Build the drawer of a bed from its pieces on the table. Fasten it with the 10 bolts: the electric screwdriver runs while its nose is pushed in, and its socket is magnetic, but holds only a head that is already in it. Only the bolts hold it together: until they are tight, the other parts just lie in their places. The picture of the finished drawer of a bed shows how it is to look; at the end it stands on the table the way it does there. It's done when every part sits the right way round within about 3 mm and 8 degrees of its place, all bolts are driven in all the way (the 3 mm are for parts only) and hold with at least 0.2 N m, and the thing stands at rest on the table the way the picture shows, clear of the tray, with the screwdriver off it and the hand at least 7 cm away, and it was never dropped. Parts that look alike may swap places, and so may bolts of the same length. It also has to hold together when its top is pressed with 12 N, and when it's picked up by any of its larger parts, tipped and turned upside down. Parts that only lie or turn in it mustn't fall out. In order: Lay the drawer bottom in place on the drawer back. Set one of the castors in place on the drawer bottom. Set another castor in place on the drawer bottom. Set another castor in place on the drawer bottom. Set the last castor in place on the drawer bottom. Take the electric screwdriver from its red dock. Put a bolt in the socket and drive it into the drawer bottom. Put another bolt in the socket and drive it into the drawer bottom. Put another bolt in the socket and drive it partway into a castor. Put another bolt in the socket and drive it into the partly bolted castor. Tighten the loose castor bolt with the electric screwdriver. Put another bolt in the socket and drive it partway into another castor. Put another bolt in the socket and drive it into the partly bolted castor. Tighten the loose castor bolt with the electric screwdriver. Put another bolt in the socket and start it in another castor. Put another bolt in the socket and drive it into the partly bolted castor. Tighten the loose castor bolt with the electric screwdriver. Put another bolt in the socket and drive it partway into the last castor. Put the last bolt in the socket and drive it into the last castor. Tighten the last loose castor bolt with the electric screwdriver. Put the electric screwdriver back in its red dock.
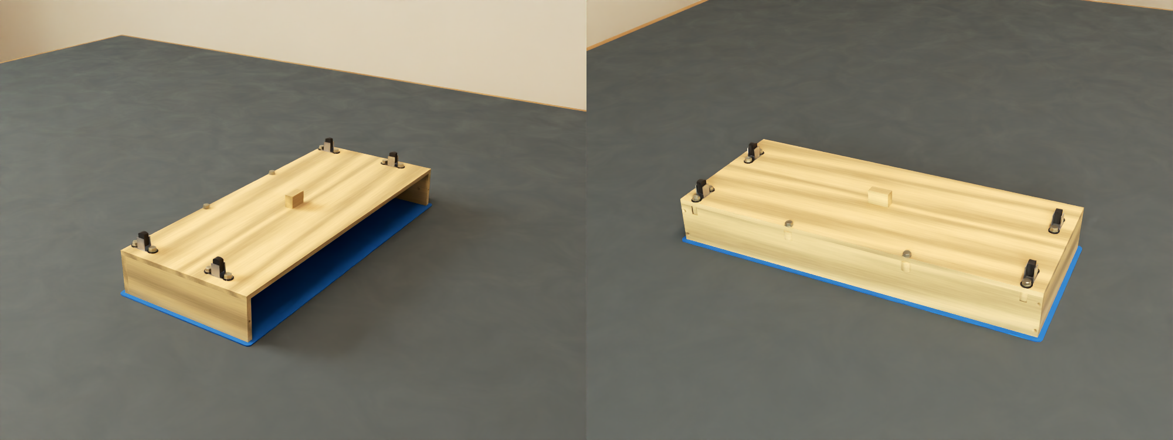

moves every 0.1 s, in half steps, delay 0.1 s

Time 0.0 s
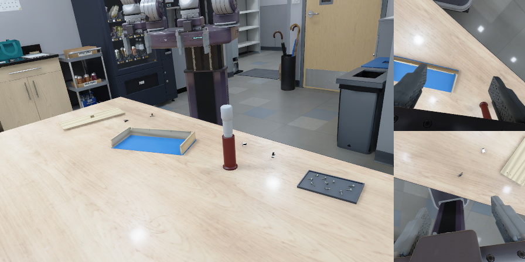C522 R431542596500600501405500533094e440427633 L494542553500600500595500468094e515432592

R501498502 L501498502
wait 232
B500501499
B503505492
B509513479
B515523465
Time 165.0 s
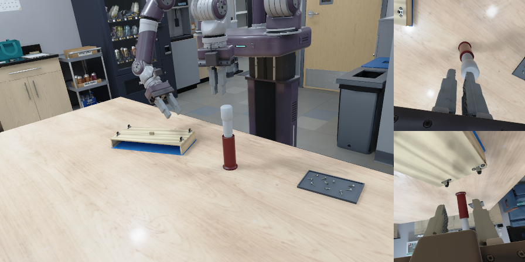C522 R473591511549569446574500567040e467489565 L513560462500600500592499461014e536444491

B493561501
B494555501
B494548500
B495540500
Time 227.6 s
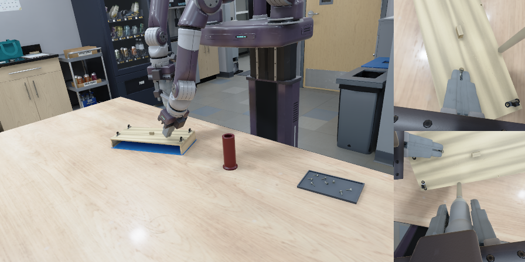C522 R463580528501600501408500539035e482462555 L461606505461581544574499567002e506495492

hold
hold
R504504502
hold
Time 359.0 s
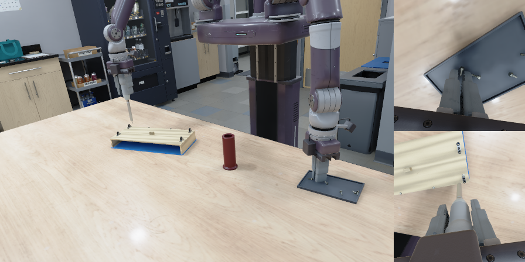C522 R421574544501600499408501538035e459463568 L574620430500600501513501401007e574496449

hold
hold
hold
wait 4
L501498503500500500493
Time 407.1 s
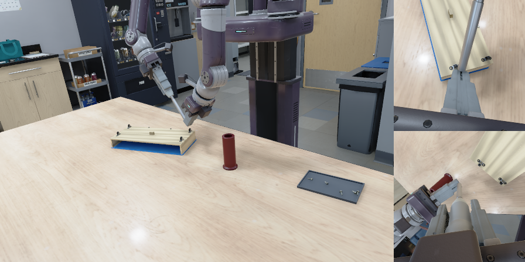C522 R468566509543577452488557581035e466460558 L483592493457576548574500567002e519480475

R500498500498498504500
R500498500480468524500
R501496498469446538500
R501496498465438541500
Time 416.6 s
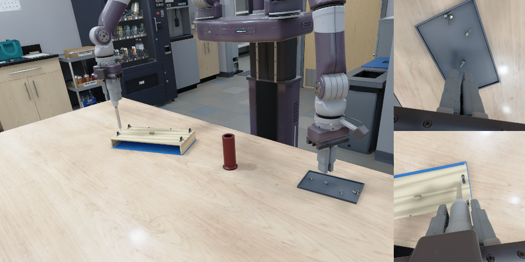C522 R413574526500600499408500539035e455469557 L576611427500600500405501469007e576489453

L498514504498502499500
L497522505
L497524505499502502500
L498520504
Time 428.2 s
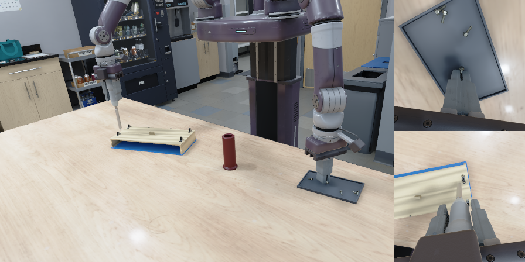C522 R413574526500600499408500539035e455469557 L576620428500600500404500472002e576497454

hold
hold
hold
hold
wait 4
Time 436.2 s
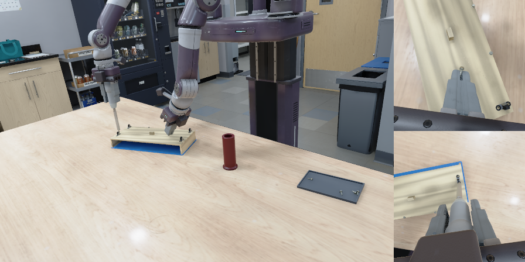C522 R411577528500600498408500539035e453471558 L463606509461581544574500567002e506493494

R504502502
R504502502
R504502502
R504502502
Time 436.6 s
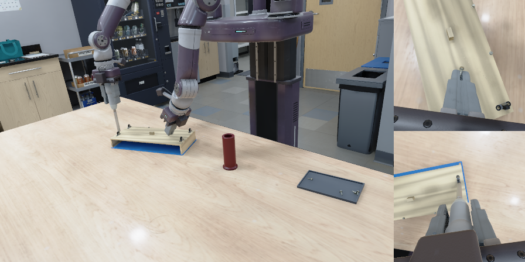C522 R411578528500600498408500539035e453472558 L463606509461581544574500567002e506493494

R504502502
R504500502
R503500499
hold
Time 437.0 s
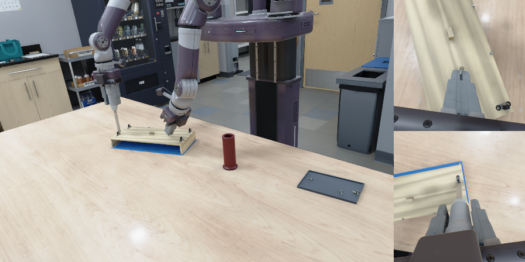C522 R411579529500600498408500539035e453473558 L463606509461581544574500567002e506493494

hold
R502498501
hold
R504500502
hold
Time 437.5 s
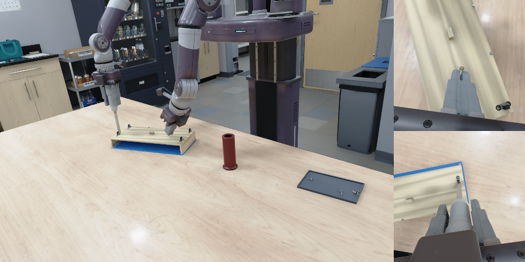C522 R411580528500600498408500539035e453473558 L463606509461581544574500567002e506493494

R502496501
R502496501
hold
hold
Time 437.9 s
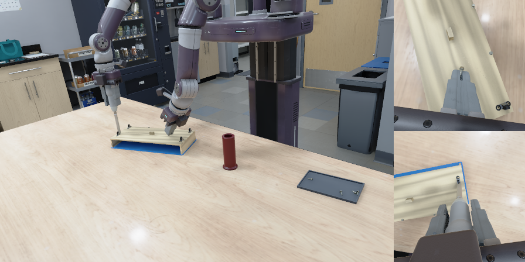C522 R411580528500600498408500539035e452473558 L463606509461581544574500567002e506493494

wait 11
R504500502
R505508503
R505510503
R504508502
hold
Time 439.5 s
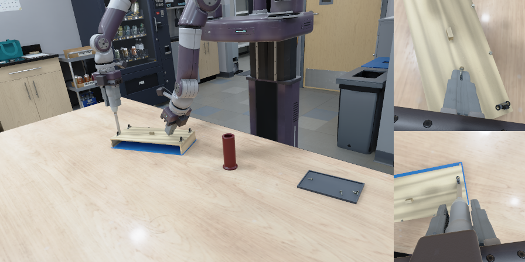C522 R411580529499600498408500539035e452474558 L463606509461581544574500567002e506494494

hold
R503504504
hold
hold
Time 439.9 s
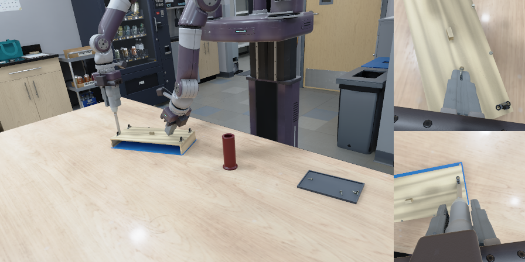C522 R411580528500600498408500539035e452474558 L463606509461581544574500567002e506494494

hold
hold
R503504504
R502504505
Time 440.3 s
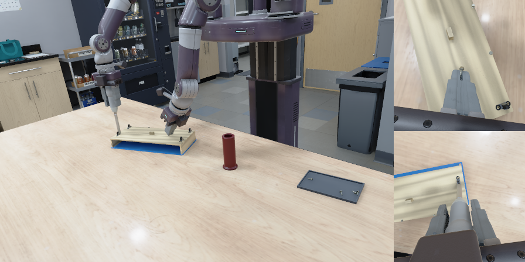C522 R411580529500600498408500539035e452474558 L463606509461581544574500567002e506494494

hold
hold
R505502504
hold
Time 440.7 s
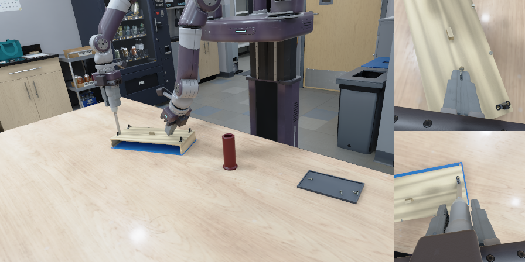C522 R411581529500600497408501539035e452474558 L463606509461581544574500567002e506494494

hold
R503504504
R504504502
hold
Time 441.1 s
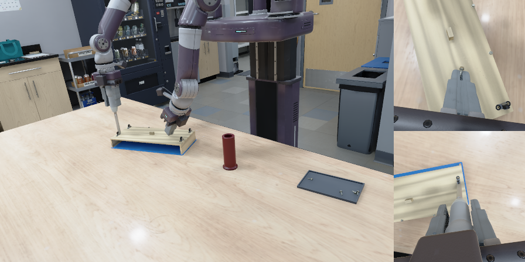C522 R411580529500600497408501539035e452474558 L463606509461581544574500567002e506494494

hold
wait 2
R502502501
R502498501
hold
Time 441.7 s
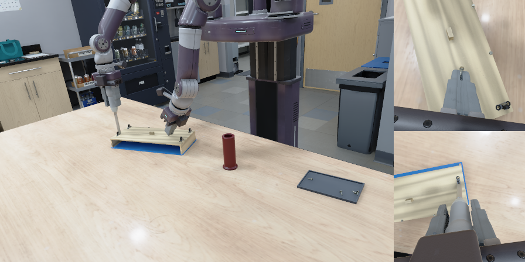C522 R411580528500600498408501539035e452474558 L463606509461581544574500567002e506494494

hold
hold
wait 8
L504504502
L505512503
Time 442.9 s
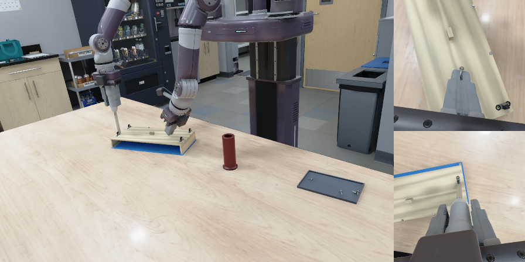C522 R411580528500600498408501539035e452474558 L463606509461581544574500567002e506494494

L505512503
R504498502 L504508502
L502504501
R502498501 L502500501
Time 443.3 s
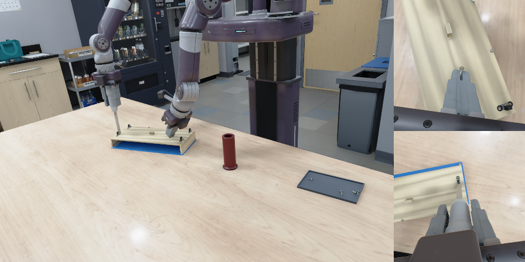C522 R411580528500600498408500539035e452474558 L463608510461581544574500567002e506496494

R503492504
R503484504
R504474502
R504472500
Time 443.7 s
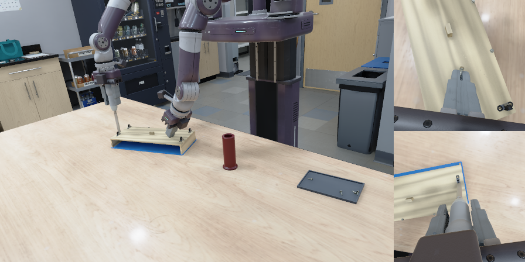C522 R411578529500600498408500539035e453473558 L463608510461581544574500567002e506496494

R504482500
hold
hold
hold
hold
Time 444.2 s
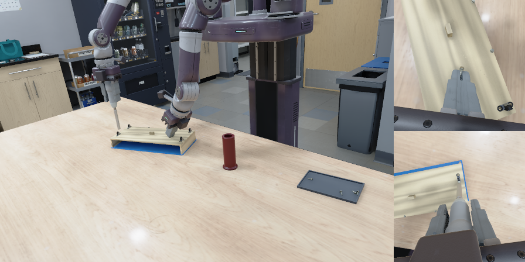C522 R411576529500600498408500539035e453470558 L463608510461581544574500567002e506496494

hold
hold
hold
hold
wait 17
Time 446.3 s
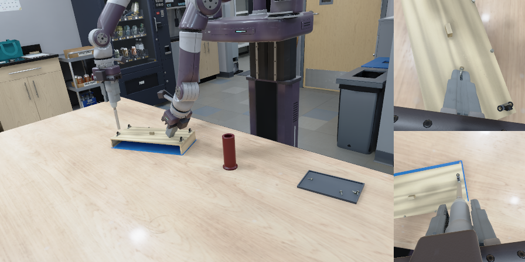C522 R411576529500600498408500539035e453470558 L463608510461581544574500567002e506496494

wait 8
R507494499498502499500
R514490498496504498500
R529484494492506494500 L501498503
R551476486486510487500 L503496504
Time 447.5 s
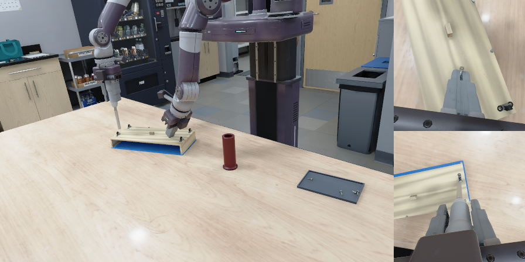C522 R412575529500600497408501540035e454469559 L463608510461581544574500567002e506496494

R566470482482514483500 L504490502
R577468483479518479500 L505478498
R581466483479520475500 L514470493
R582464481479518475500 L523464484
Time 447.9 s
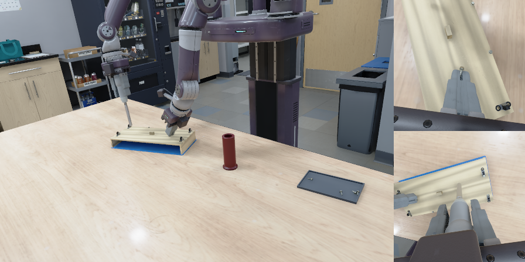C522 R425570525510598484414517548035e457461561 L464606510461581544574500567002e506494494

R580466480481518474500 L535460468502500501500
R578468479482518472500 L552460449504500502500
R576470478482516472500 L563466441505500504500
R580472476482516472500 L565472442505502504500
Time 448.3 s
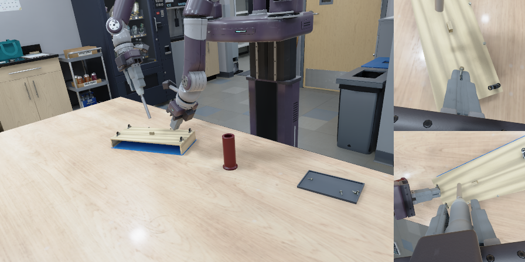C522 R442563521525591468427540556035e462455564 L471598503459580544574500567002e511485487

R580478476485514471500 L557478449505502503500
R572488474488512474500 L545484461505500503500
R558500474490508480500 L528488478
R543512478493504486500 L508490497
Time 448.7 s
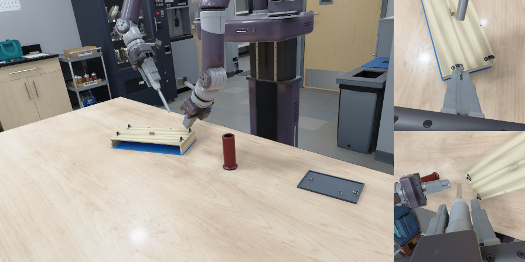C522 R458559515538581455443559558035e466454564 L483593492457577548574500567002e520482476

R529518485495502491500 L495494511
R518514491497502496500 L491496515
R511508496 L492498512
hold
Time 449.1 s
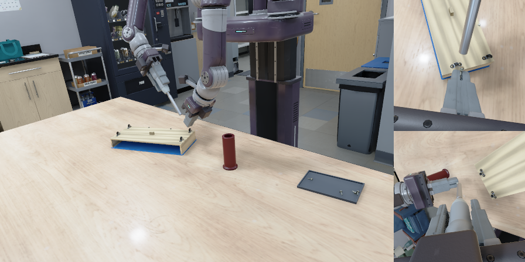C522 R465563511542576451449564557035e466458561 L483592492457577548574500567002e520480476

hold
hold
hold
R502498501
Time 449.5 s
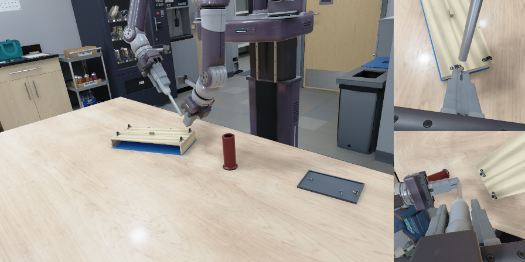C522 R465564510542576451449565557035e467459561 L482592493457577548574500567002e520481476

hold
hold
R502496501
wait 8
R504498502
R506502501
R506504501
R506504501 L502496501
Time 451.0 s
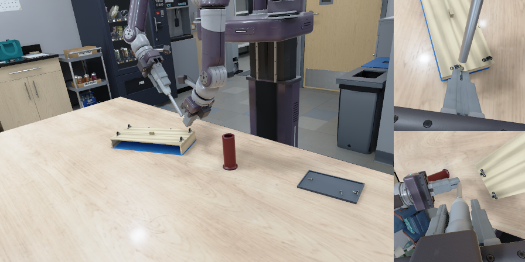C522 R466564510542576451449565557035e467459560 L482592493457577548574500567002e520481476

R504502500
R504502500
R503500499
R503500499
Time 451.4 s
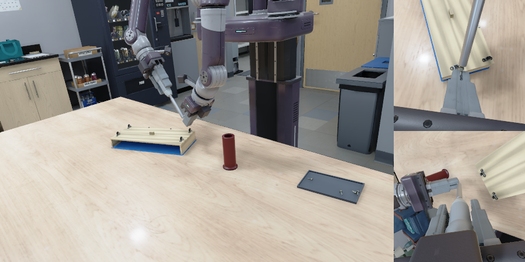C522 R467565510542576451449565557035e467460560 L482592493457577548574500567002e520480476

R503500499
R504500500
R501496503
R501496503
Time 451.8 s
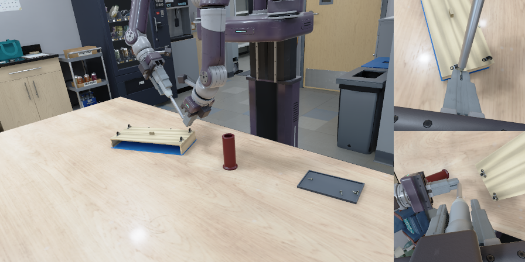C522 R467566509542576451449564557035e467460560 L482592493457577548574500567002e520480476

L502496501
hold
hold
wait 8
R504496500
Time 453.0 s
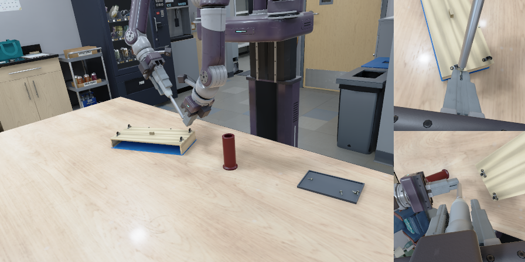C522 R467566509542576451449565557035e467460560 L482592493457577548574500567002e520480476

R505496498509514491500
R504500500523540475500
R504502502530558463500
R504502502532562460500
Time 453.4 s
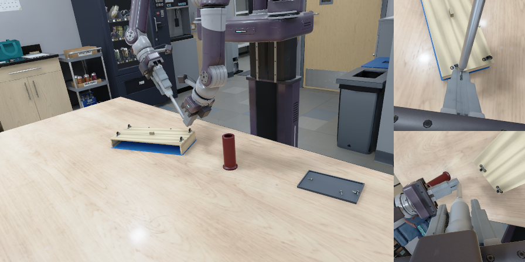C522 R467566509542577451470562572035e467460559 L482592492457577547574500567002e520480476

R502500501525548470500
R502500501513524486500
R503500499495492506500
R504500500477460525500
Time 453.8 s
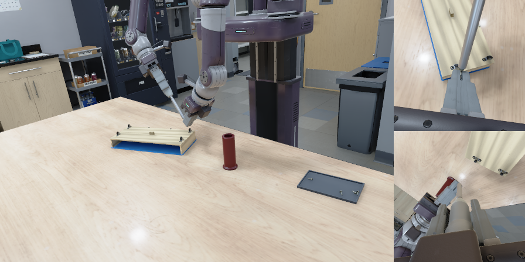C522 R467566509542576451501553585035e465459558 L482592492457577547574500567002e520480476

R503498499470442537500
R501498498465436541500
R503498499465436541500
R503498499464436543500
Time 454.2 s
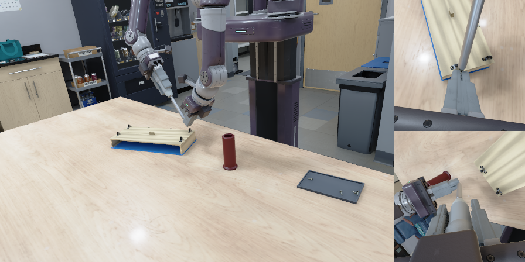C522 R467566509542576451454565561035e467460559 L482592492457577547574500567001e520480476

R505498498464436543500
R506498501465436541500
R504498500472450531500
R504500500487476514500
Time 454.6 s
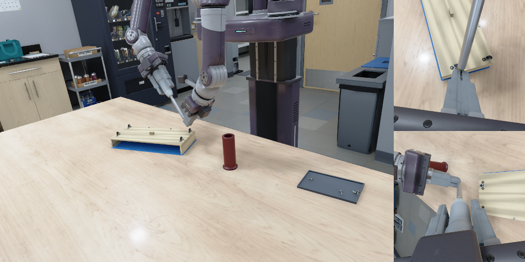C522 R467565509542576451417554514035e469461561 L482592492457577547574500567001e520480476

hold
hold
R504498502500500500500
hold
hold
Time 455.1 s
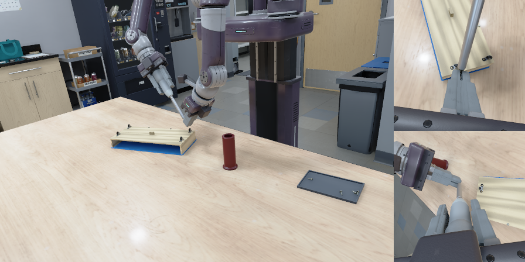C522 R467565509542576451415552507035e470462561 L482592493457577548574500567002e520480476

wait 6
R502498501
R501498503
R501496503
R500494504
hold
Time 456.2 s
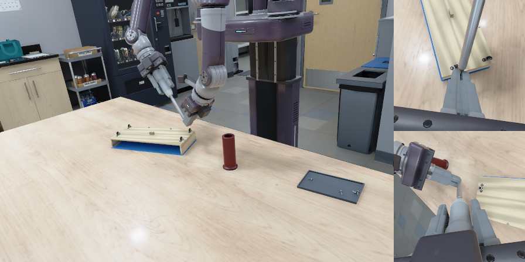C522 R467565509542576451415552507035e469462561 L482592493457577548574500567002e520480476

hold
hold
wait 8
R504498500
R504500500504508495500
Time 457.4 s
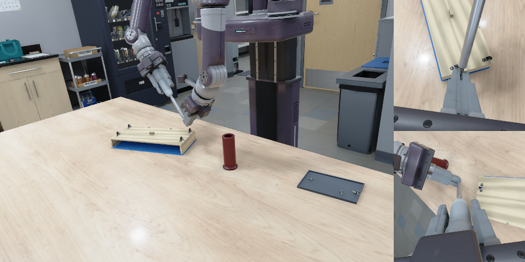C522 R467565509542576451415552507035e469461561 L482592493457577548574500567002e520480476

R503502499517532482500
R501502498529552467500
R501502503534560461500
R500500504534562461500
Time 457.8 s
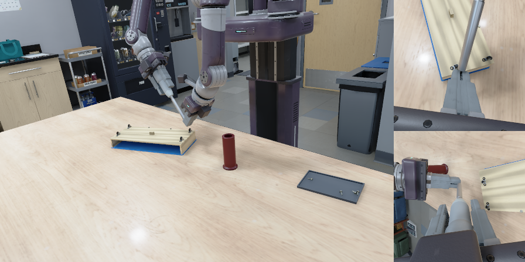C522 R467566508543576451431562538035e469461560 L482592493457577548574500567001e520480476

R502498505534564461500
R503496504536562462500
R503496504534562461500
R501496503530554465500
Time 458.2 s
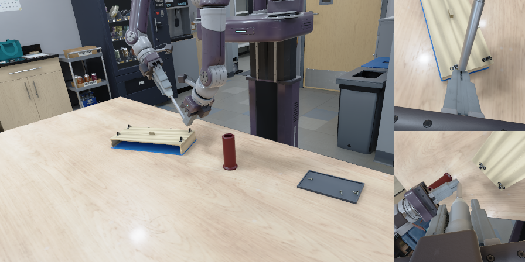C522 R467566509542577451479560577035e467460559 L482592493457577548574500567002e520480476

R501496503516530479500
R501498503501502498500
R501496503483470518500
R502496501470446535500
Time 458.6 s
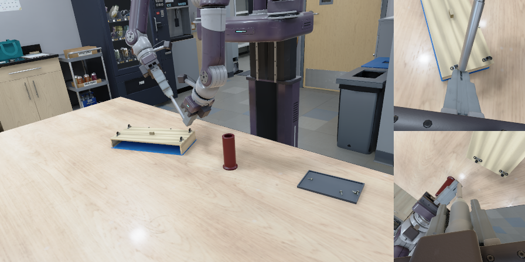C522 R467566509542576451496556583035e466460558 L482592493457577548574500567001e520480476

R502496501466438539500
R502496501466436539500
R503494499468438540500
R504494500465438541500
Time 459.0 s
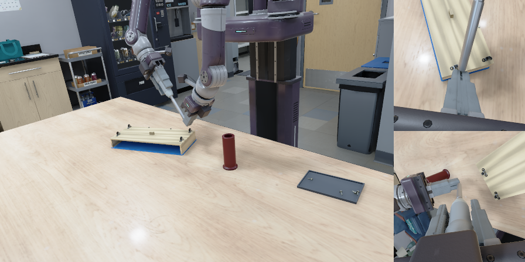C522 R467566509543576451445564553035e467461559 L482592493457577548574500567001e520480476

R504494500466438539500
R504494502470444535500
R502494501483468518500
hold
